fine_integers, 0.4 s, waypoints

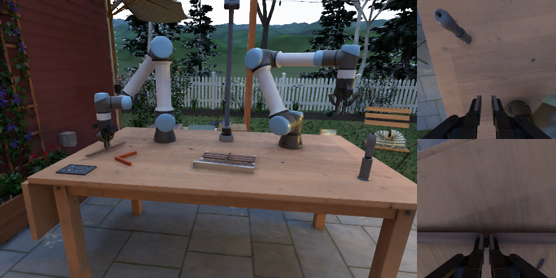R 310 -699 40, 1 0 -100, -95 30 0, 7. L 338 573 290, -1 0 -100, -13 -99 0, 18. Camera 1563 51 470, -95 -11 -28, -12 99 1
30985,-69903,4023,-18478,25313,2,668,33755,57276,29047,-31310,2048,139,1787

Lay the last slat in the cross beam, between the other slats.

31355,-66967,8002,-19093,24848,-49,23,33765,57263,29045,-31305,2049,136,1787
